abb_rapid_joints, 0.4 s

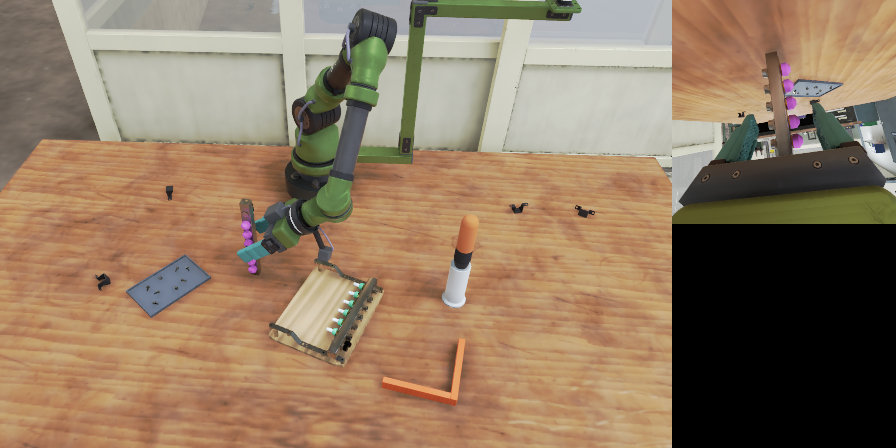R joints -45 33 -41 122 -54 65 115, 314 -107 100, -14 -78 -61, 98 -18 0, 76. Camera 1109 109 884, -74 -4 -68, -6 100 0
MoveAbsJ [-45.1,33.0,-40.8,121.6,-53.5,65.0,115.3], vmax, fine, tool0;
g_MoveTo 76.5;

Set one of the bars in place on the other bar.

g_MoveTo 28.2;
